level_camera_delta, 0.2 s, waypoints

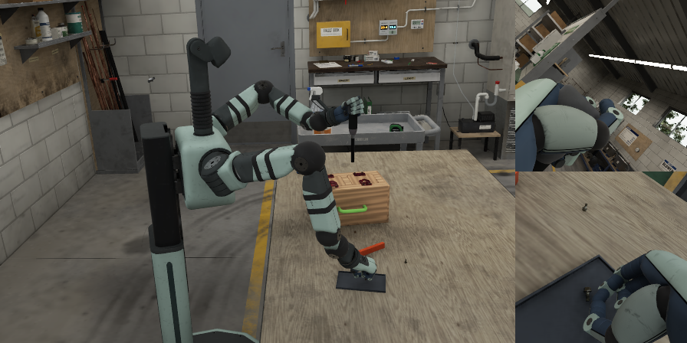R 281 873 1387, -2 92 38, 100 0 6, 0, tips 14 36 90, 16 43 91, 5 38 53, -8 36 47. L 305 387 1637, 12 -31 -95, -95 23 -19, 0, tips 32 -54 86, 16 -30 64, 4 -28 61, -8 -26 55. Base. Camera 892, -2 34 94, 100 5 0

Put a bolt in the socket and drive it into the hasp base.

R501500501499509500500t501497500i499504500m500499503r500498505 L500499500501500500500t496490494i501494478m500490483r501489485 B500500500
